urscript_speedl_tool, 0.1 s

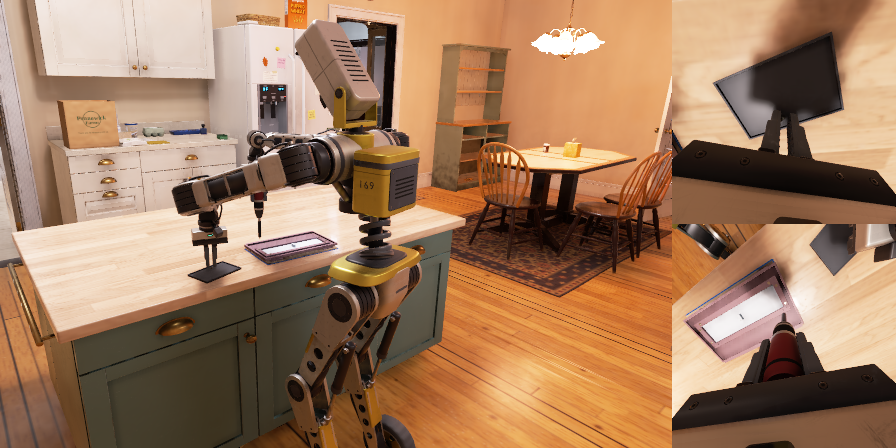R -270 409 1608, 0 100 0, -93 0 -36, 35. L -407 594 1438, -1 100 0, -93 -1 -36, 11. Base. Camera 620, 1 30 95, 100 -2 0

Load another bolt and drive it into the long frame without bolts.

speedl(in_tool([0.000, 0.000, 0.000, 0.00, 0.00, 0.00]), a=5) # right
rq_move(255) # right
speedl(in_tool([0.007, 0.000, 0.032, 0.02, 0.00, 0.03]), a=5) # left
rq_move(230) # left
set_base([0.000, 0.000, 0.00])
